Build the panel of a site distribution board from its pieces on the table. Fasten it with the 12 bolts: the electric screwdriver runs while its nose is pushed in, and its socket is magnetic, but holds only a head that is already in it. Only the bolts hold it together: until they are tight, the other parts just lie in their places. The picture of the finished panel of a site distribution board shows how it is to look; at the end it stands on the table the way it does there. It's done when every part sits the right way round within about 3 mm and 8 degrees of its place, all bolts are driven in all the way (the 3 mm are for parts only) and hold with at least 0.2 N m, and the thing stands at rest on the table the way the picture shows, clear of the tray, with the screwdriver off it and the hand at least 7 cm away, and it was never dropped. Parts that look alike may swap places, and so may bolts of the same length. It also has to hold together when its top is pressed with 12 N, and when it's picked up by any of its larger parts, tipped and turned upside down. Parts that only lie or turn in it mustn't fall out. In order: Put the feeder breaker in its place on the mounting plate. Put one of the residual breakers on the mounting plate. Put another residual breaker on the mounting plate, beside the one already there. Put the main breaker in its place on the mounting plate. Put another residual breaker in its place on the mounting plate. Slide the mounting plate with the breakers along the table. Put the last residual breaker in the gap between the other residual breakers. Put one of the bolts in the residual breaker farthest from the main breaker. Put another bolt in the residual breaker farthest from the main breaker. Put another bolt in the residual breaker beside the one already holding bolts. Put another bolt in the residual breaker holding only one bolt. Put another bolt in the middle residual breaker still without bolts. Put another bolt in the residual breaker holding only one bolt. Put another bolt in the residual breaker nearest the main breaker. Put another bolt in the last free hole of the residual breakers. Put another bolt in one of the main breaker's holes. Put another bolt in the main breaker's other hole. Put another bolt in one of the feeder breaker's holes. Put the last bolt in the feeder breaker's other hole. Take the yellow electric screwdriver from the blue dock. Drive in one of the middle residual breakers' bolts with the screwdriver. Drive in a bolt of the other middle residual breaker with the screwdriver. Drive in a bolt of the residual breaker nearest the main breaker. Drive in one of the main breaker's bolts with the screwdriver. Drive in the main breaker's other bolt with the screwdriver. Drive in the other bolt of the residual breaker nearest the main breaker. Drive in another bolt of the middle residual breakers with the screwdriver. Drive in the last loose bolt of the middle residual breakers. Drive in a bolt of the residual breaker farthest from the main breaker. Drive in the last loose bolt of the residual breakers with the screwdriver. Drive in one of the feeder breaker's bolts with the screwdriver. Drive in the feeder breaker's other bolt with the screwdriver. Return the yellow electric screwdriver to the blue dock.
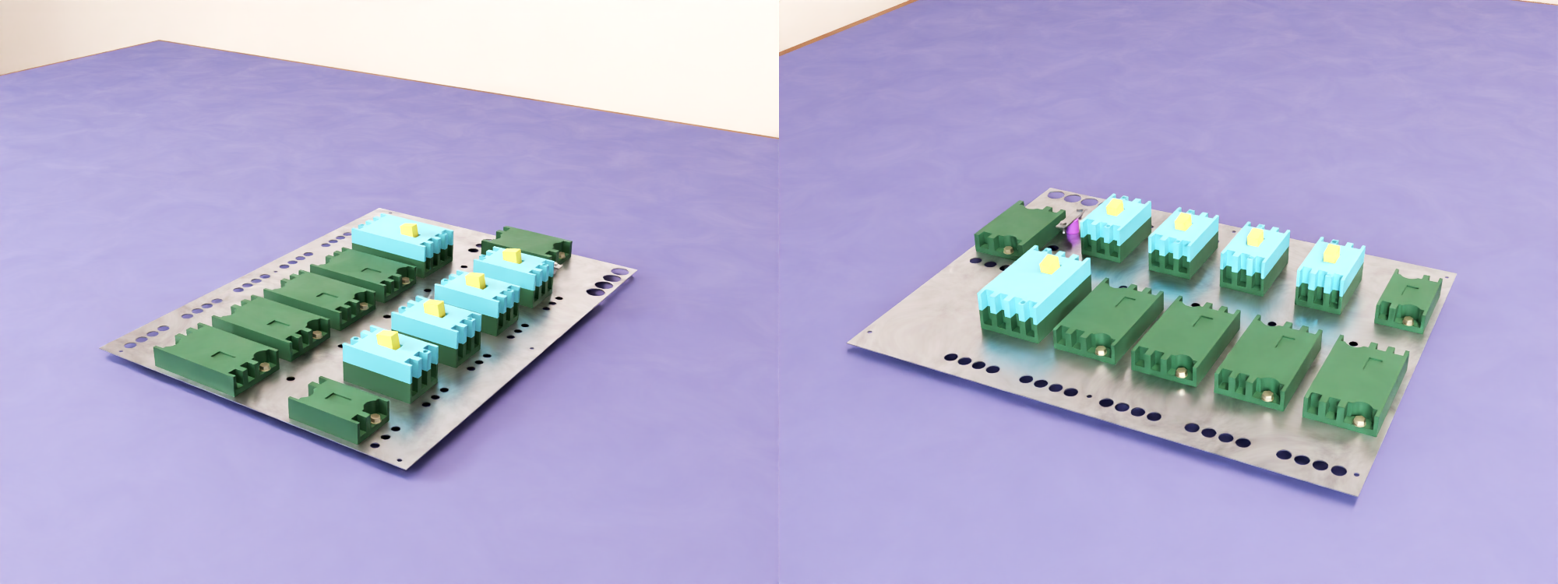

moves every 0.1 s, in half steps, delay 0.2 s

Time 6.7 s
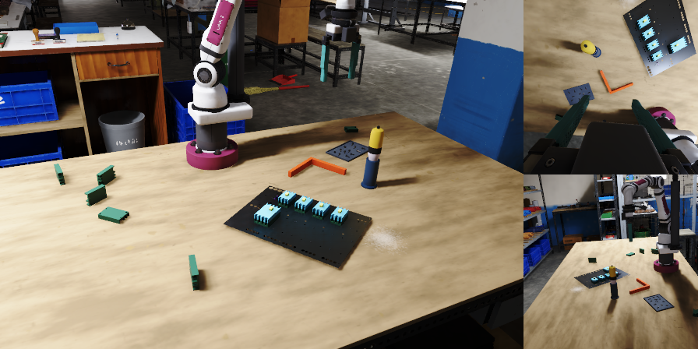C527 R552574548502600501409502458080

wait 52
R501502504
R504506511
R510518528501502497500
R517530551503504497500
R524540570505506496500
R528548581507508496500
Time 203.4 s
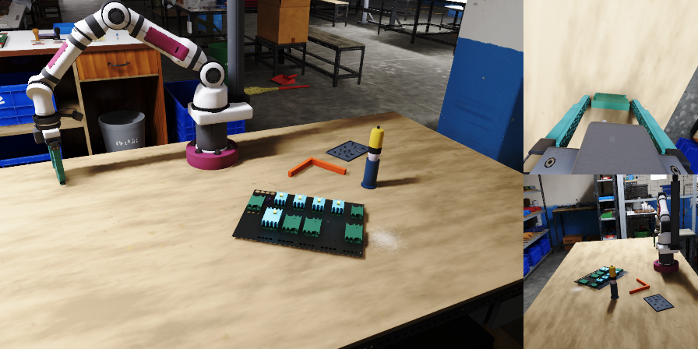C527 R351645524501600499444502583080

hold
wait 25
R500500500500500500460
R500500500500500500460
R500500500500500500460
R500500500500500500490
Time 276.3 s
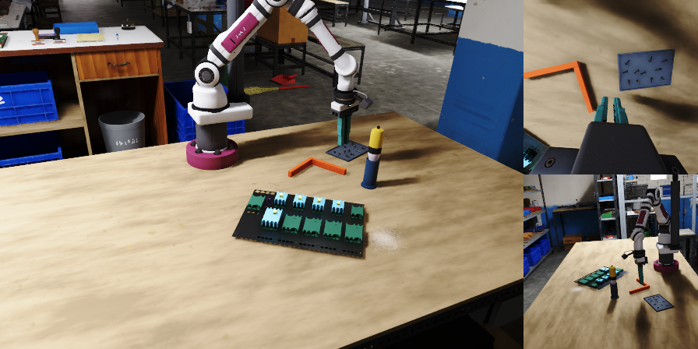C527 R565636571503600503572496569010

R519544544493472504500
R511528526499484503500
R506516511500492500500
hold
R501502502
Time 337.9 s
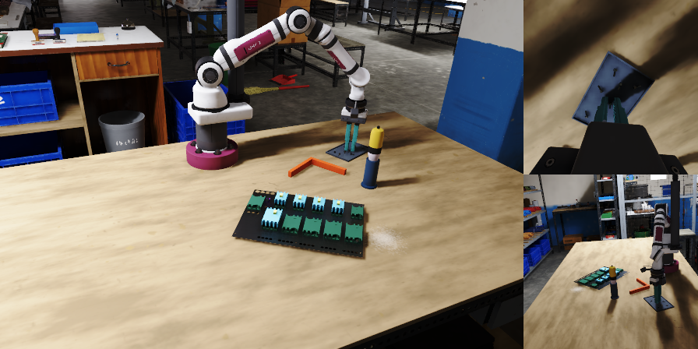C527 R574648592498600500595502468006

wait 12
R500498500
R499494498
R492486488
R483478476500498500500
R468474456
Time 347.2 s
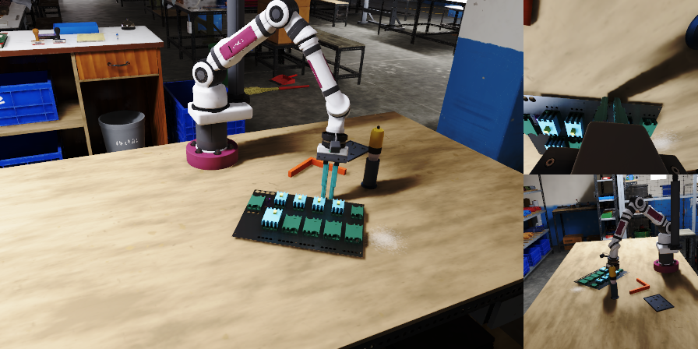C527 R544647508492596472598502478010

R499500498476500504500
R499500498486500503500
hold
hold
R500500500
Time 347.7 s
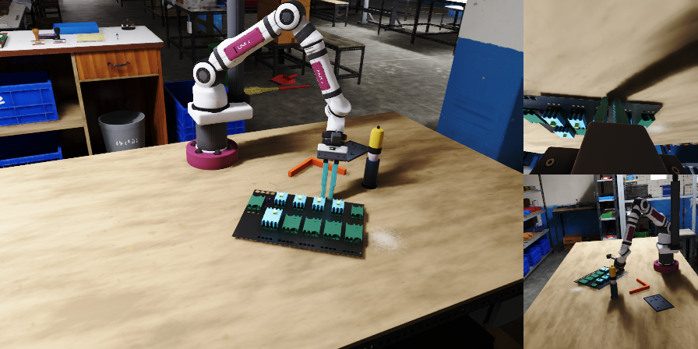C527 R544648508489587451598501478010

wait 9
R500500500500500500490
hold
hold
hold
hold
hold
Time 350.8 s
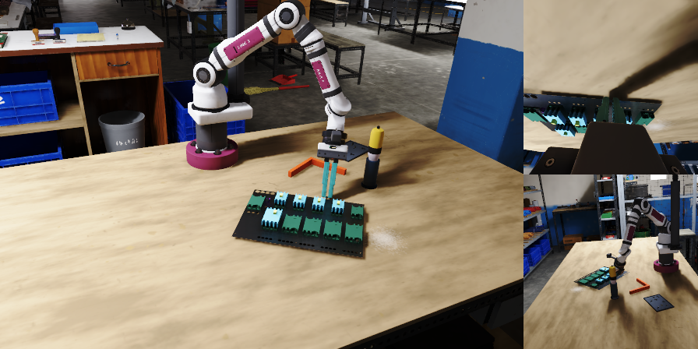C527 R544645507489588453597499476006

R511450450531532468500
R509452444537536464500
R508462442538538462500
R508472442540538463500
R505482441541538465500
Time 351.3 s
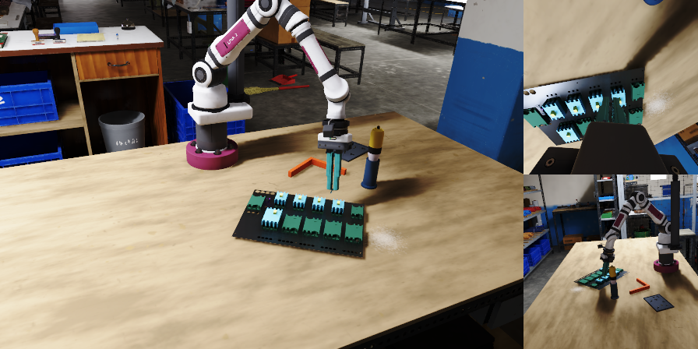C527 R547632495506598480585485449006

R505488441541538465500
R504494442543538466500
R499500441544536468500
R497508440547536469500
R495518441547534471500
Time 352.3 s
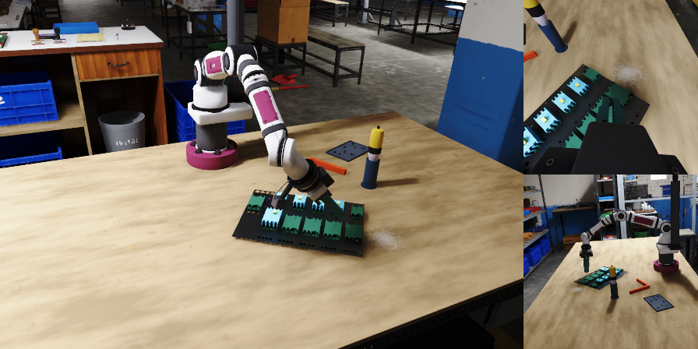C527 R547634463562570535531519407006

R500520494506504498500
R501510497
hold
R501502502
hold
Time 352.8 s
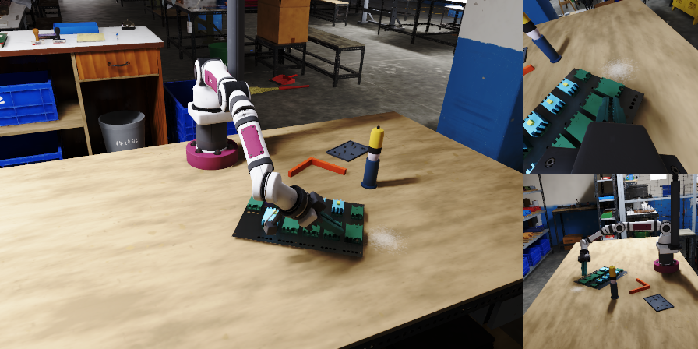C527 R546639460568563537526526407006

hold
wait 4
R500502500
R499504498
R499508498
R498514501
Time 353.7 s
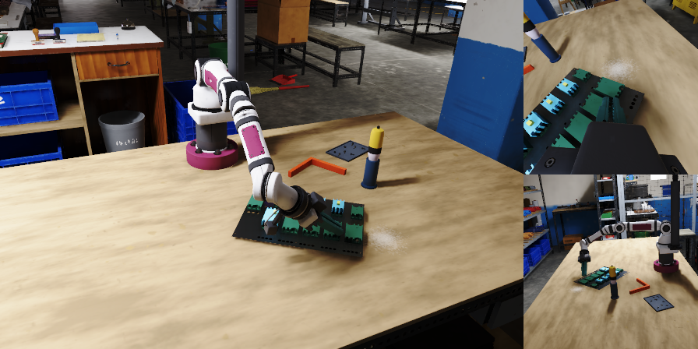C527 R546639460568564537526527407006

R500514500
R500512500
hold
R500504500
hold
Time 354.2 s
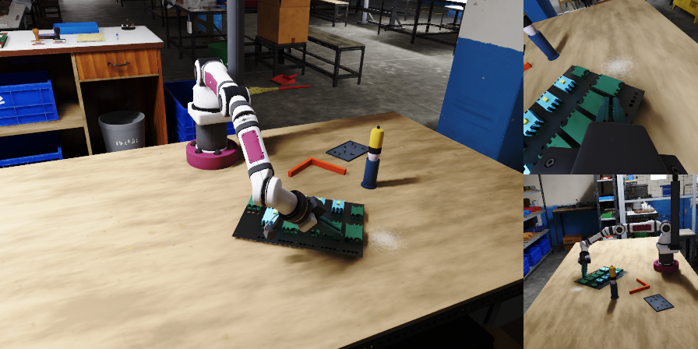C527 R546642460568563537526526407006

hold
hold
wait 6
R500500500502500499514
R500500500502500499504
hold
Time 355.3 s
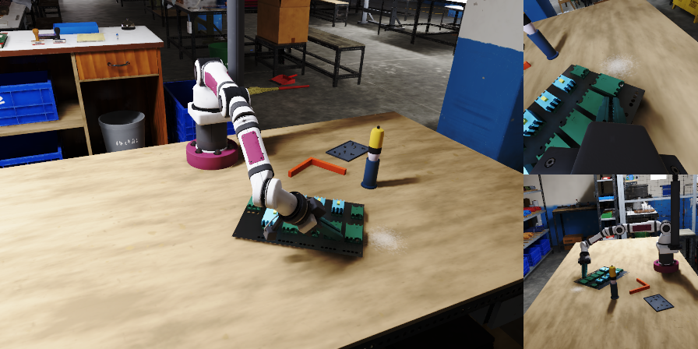C527 R546643460568563537526527407016

hold
hold
hold
hold
hold
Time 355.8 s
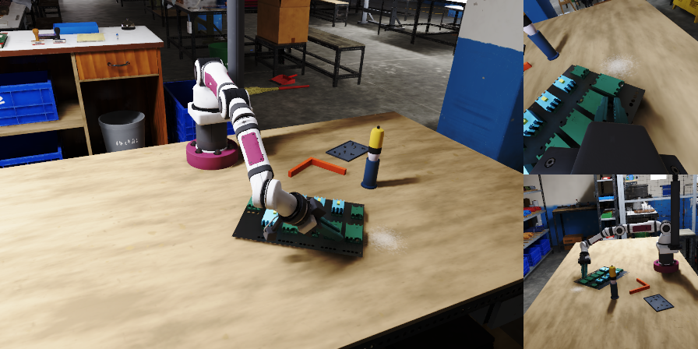C527 R546643460568563537526527407010

hold
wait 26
R500498500
R500494500
R501488502498500501500
R502476512497498503500
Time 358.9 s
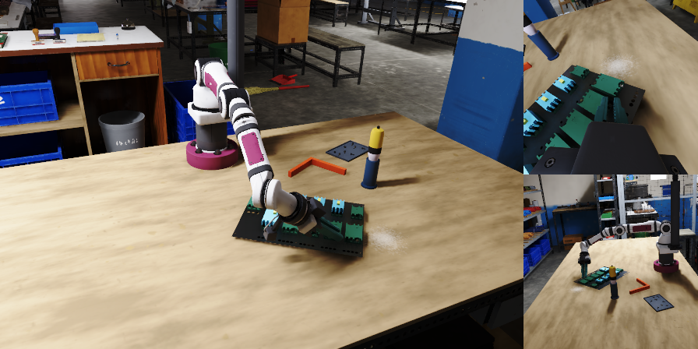C527 R546642460568563537526527407010

R504464524494496508500
R507456544491494518500
R510452566487488525500
R514452580482484529500
R517454587481480532500
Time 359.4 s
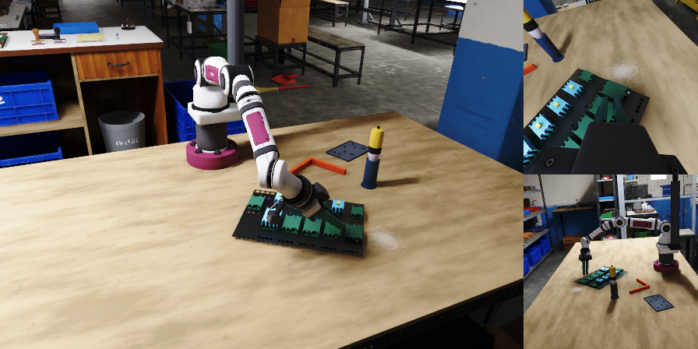C527 R548634467561571535526524406010

R517456594482478529500
R517458595481476525500
R519466595482474523500
R520474597484472520500
R519484599486472515500
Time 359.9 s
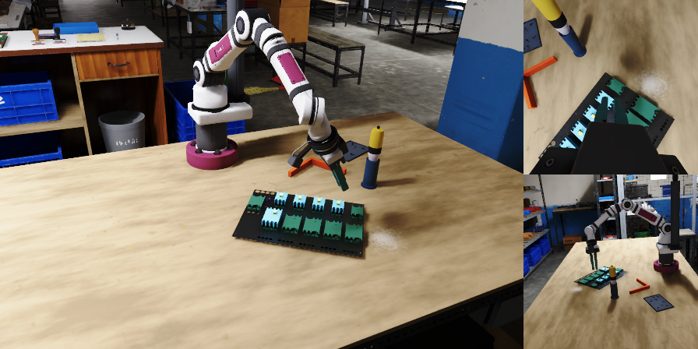C527 R552622491535589528538514409010

R519492601489470510500
R519498601491468510500
R520502603492468509500
R520504603492468507500
R520504603491468505500
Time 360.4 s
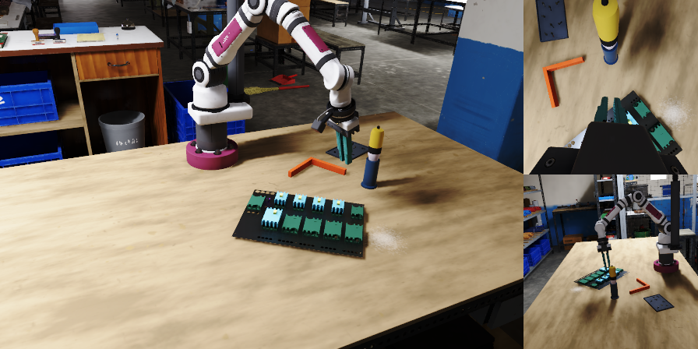C527 R557620520516596523562508422010

R518506604491468505500
R518508604491466505500
R519514599491466503500
R521520599492468503500
R520530597494468502500
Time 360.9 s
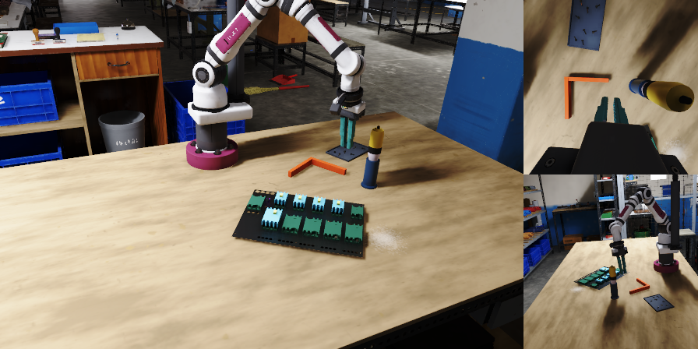C527 R561621545506598516581505441010

R519538595494470502500
R517544594492470503500
R516548592492472501500
R517550589492474501500
R519550587492476501500
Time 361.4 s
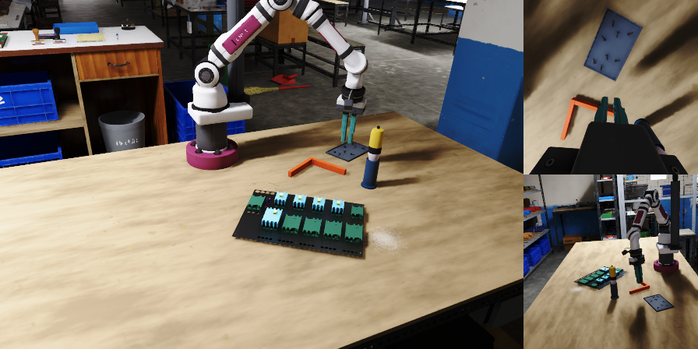C527 R566631570499600509594504466010

R514548573491482499500
R510540556493486498500
R507528533
R506516517499496498500
hold
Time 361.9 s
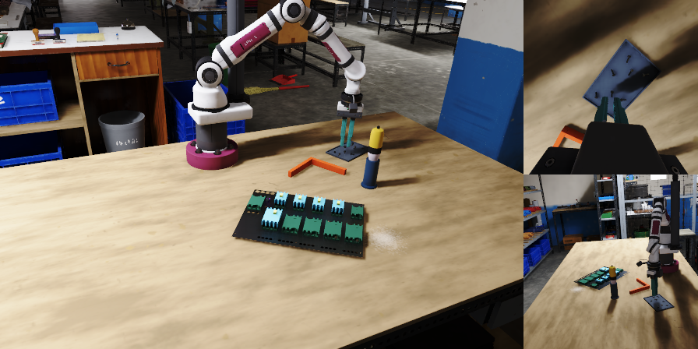C527 R569643589498600500598502483010

R501502502
hold
hold
hold
hold
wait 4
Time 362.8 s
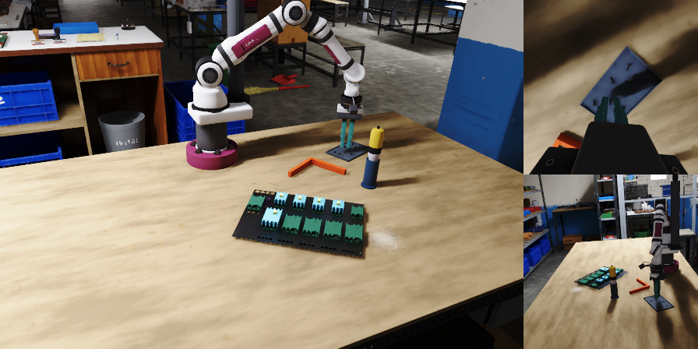C527 R570644590499600500599501483010

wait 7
R500504500
R500508500
R502512499
R503516501500498500500
R501514502
R500508500
R500504500
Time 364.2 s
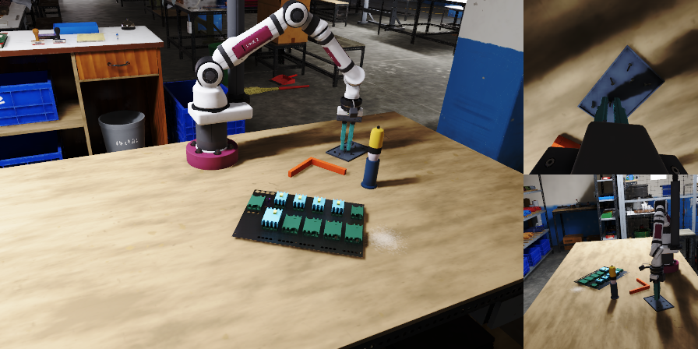C527 R570647590499600500599501484010

R500502500
hold
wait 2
R500500500500500500490
hold
hold
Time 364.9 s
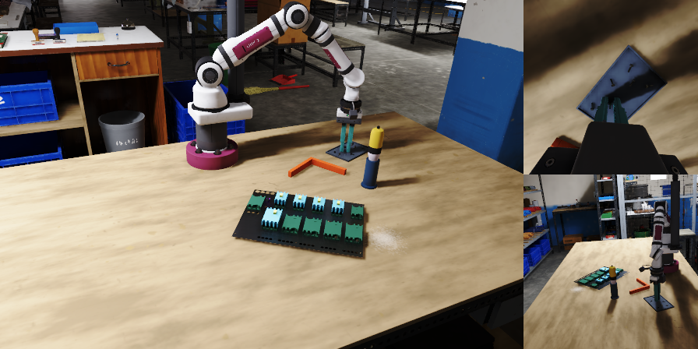C527 R570648590499600500599501484010

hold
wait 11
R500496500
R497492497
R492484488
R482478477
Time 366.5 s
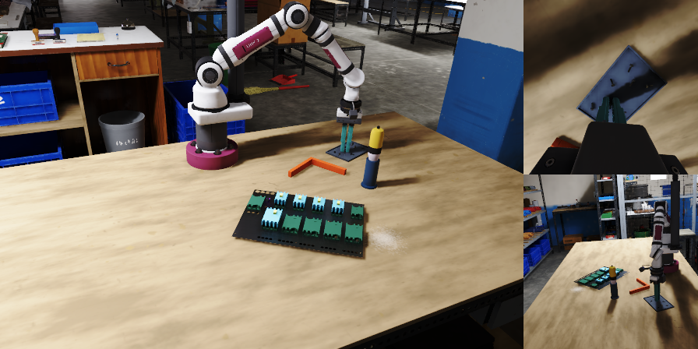C527 R570647590499600500599501484006

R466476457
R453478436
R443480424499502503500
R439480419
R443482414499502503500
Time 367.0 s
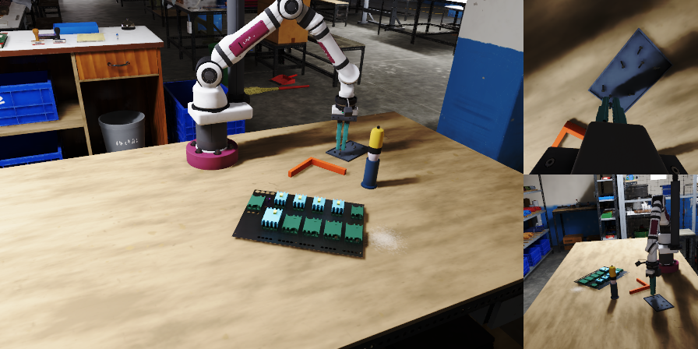C527 R561642578500600501599501484007

R450484409499502503500
R455488405499504503500
R463492403
R469494401496502501500
R472496400496502501500
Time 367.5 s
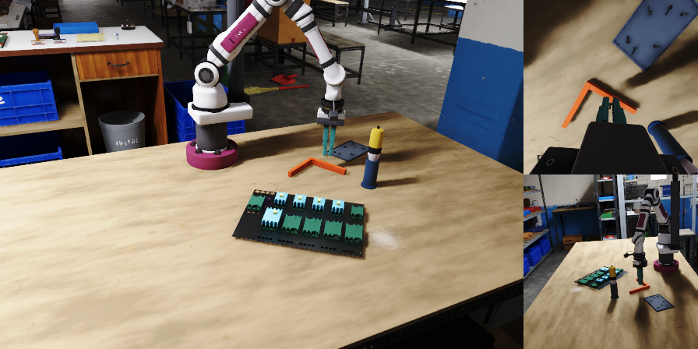C527 R548638554499600502598501481006

R482502396496504501500
R493508397
R503512398498502501500
R508516404
R507520422
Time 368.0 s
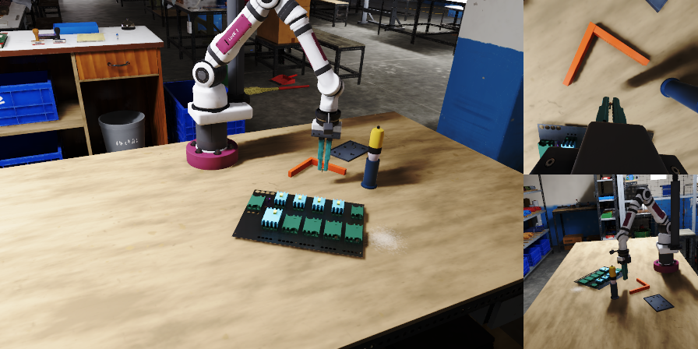C527 R543638527499600501598502479006

R505522439
R504518463
R503512484
hold
hold
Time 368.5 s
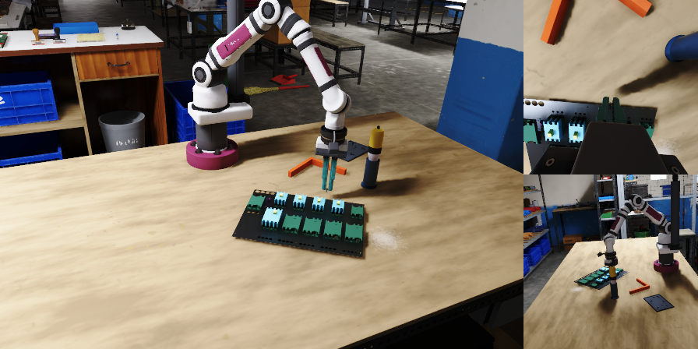C527 R545643512498600501598502479006

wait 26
R499502498
R499504496
R497508491500502500500
R497512484
R497512486
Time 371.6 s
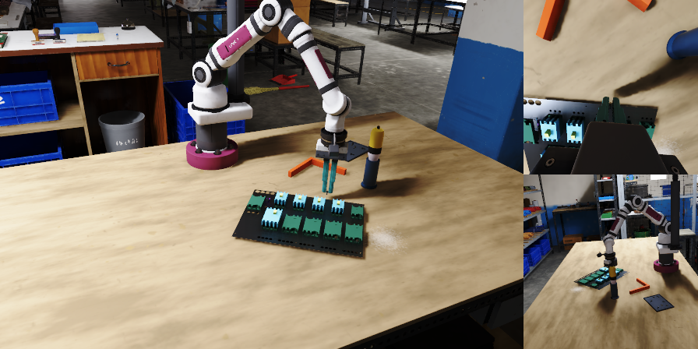C527 R545644511499600501598502479006

R497512491
R498510494498502501500
hold
R500502500
hold
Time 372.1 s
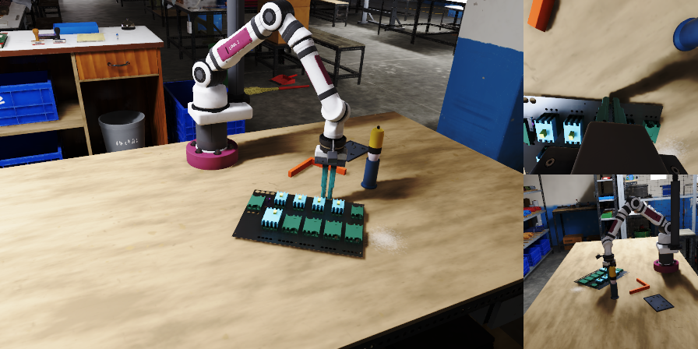C527 R544647508498600500597502477006

R500500500
hold
hold
R500500500500500500514
R500500500500500500504
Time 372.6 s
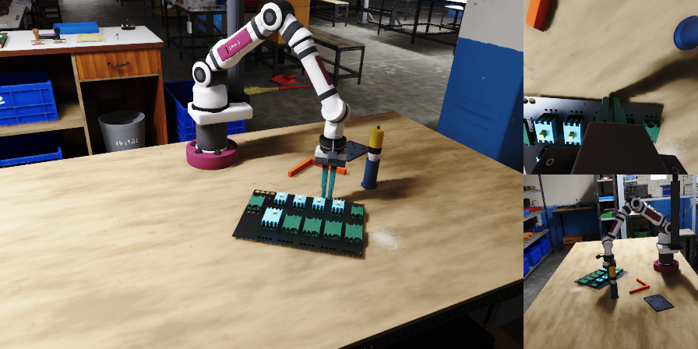C527 R544647508498600500597502477006

hold
hold
hold
hold
hold
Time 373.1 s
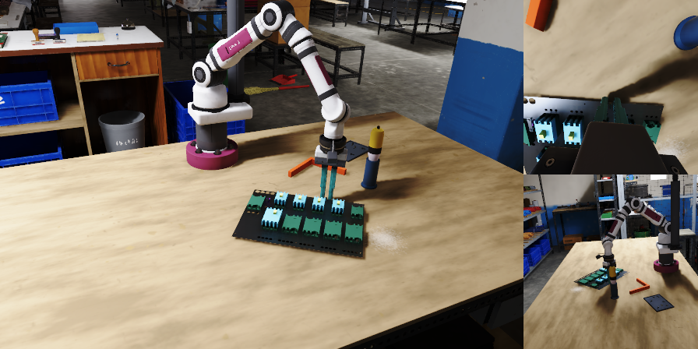C527 R544647508498600500597502477010

hold
hold
hold
hold
hold
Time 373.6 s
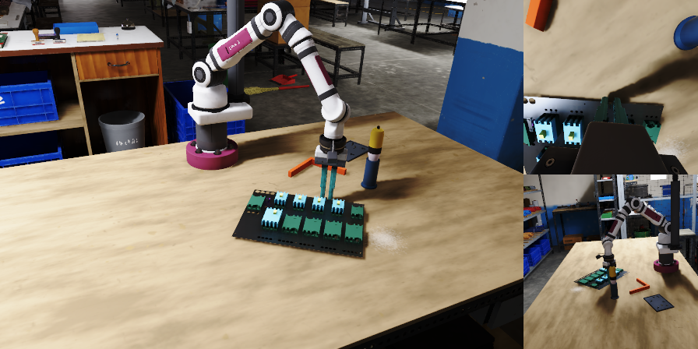C527 R544647508498600500597502477010

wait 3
R500500500496498501500
R500500500488498502500
R500500500477498506500
R503500501465500510500
R503502501459500510500
R502502499456500508500
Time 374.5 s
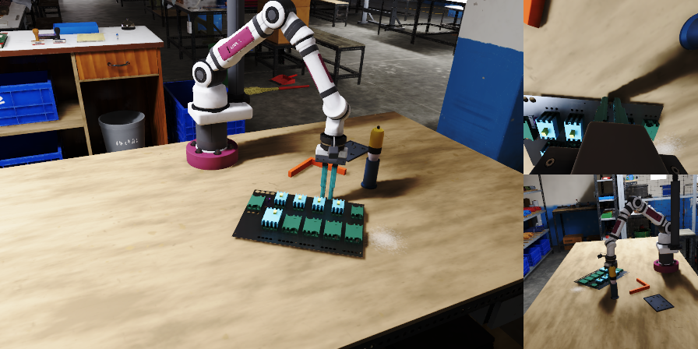C527 R544647508494598484598502478010

R500502500460500507500
R497500499468500506500
R499500498479500505500
R500502500486500503500
hold
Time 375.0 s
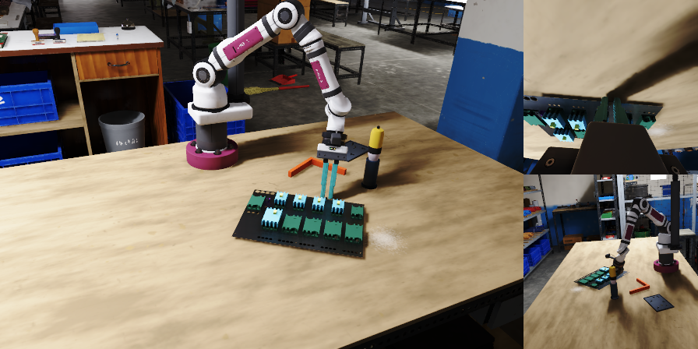C527 R544647508488588454597501478010

hold
hold
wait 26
R499498498
hold
hold
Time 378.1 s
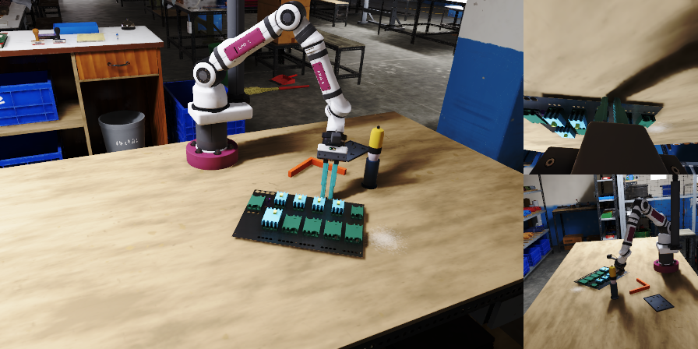C527 R544648508488587452597501478010

hold
hold
hold
R500500500500500500490
hold
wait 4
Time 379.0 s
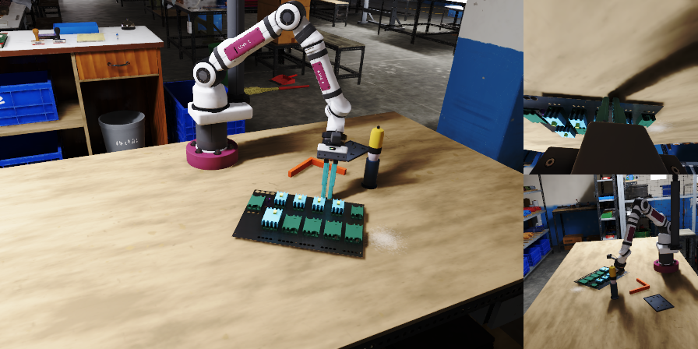C527 R544647508488587452597501478006

hold
hold
hold
hold
hold
hold
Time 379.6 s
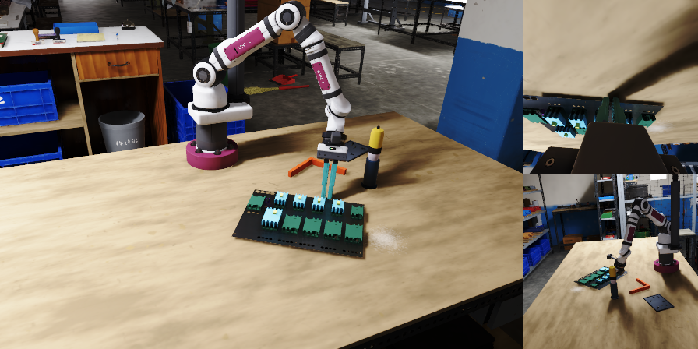C527 R544647508488587452597501478006

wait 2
R500496500
R500490500500502500500
R497480499499510496500
R496474495496520493500
R494470489494536487500
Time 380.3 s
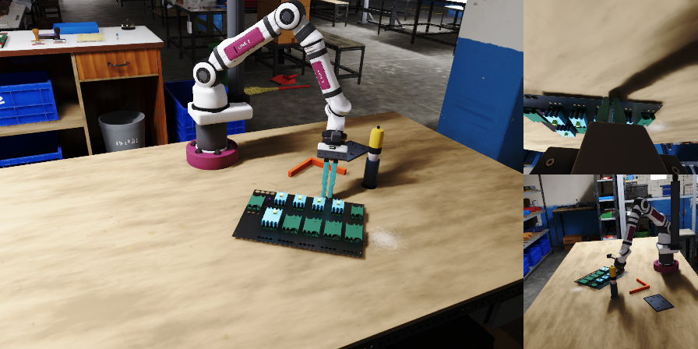C527 R544646508488587452597500476006

R494470487492550482500
R493472485489556479500
R492474484487560479500
R490476482486562477500
R490478484486562477500
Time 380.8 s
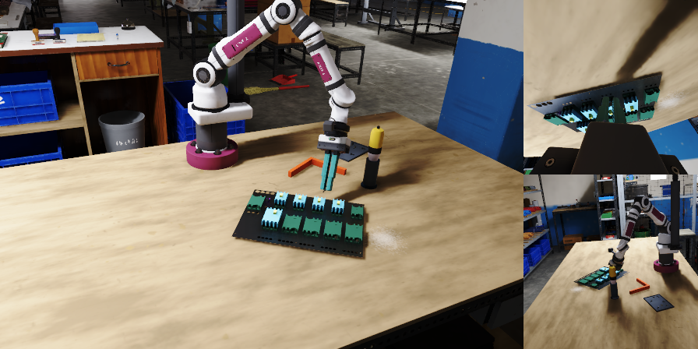C527 R543638505482586452578483440006

R490478484484560478500
R492478484482560479500
R492480484482560477500
R490484484480560477500
R490490484478558478500
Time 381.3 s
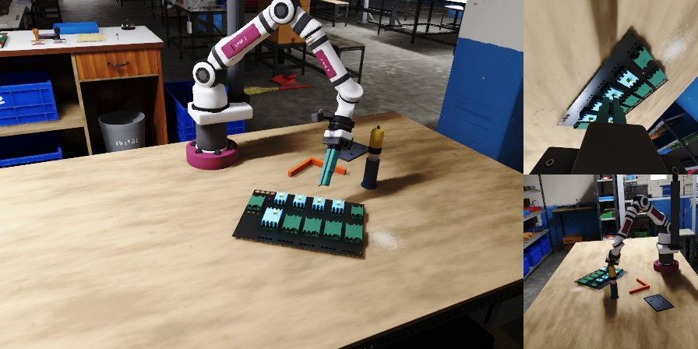C527 R541632501472584453527460412006

R492494484478558478500
R492496484478558478500
R491496486476558479500
R490496484473558477500
R492496484473556477500
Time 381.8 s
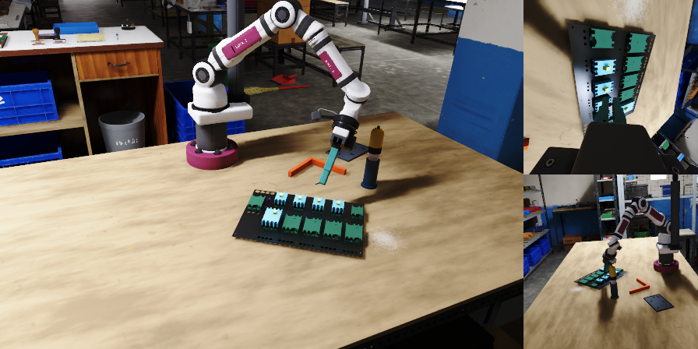C527 R539630496463581454464442427006

R492496484474556479500
R492496484472556480500
R490496484470554479500
R492496484468554479500
R492496484468554479500
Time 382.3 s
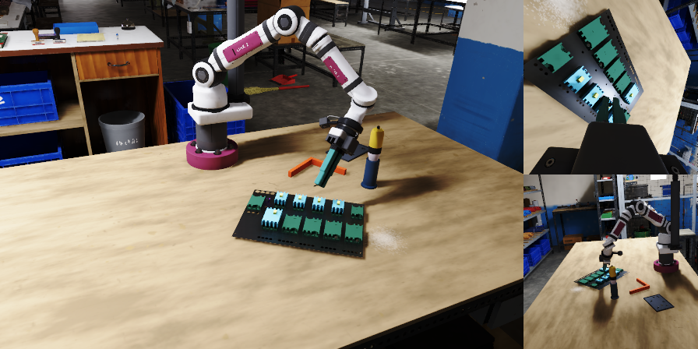C527 R538629491456578455427440468006

R492498484468554479500
R493502485466554480500
R492504484464554481500
R490510484464552481500
R490514484464550481500
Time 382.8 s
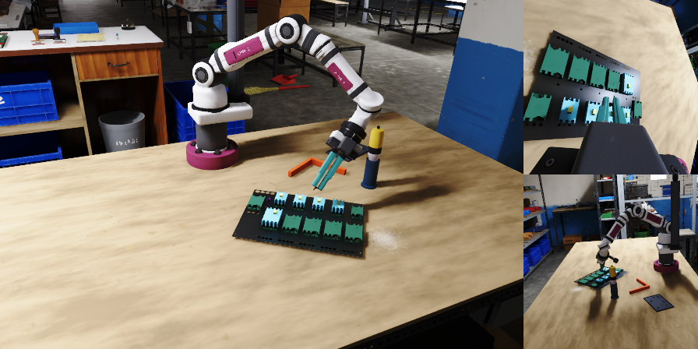C527 R536628486447573457415455528006

R492514484462550481500
R492514484461550484500
R492516484461548484500
R492520484460548482500
R492522484458548482500
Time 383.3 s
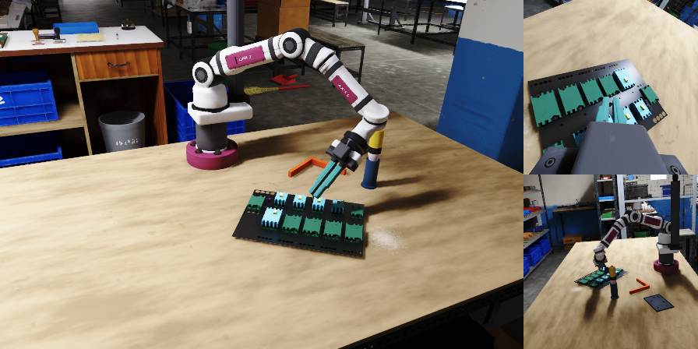C527 R533632481439568460436487576006

R493520485461544486500
R494522489469534489500
R495522491477522493500
R498518494488512496500
R499512498495504497500
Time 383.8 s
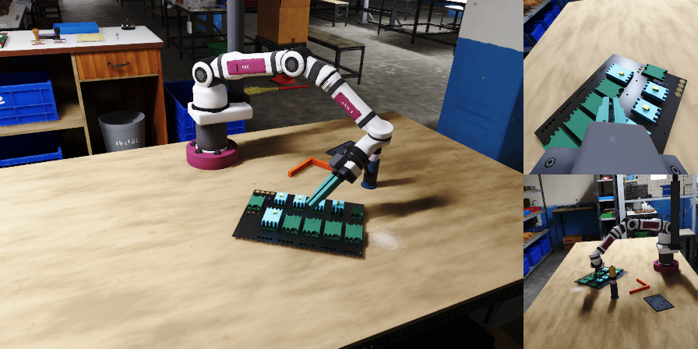C527 R530637477432563463470523593006

R500506500
hold
hold
hold
hold
hold
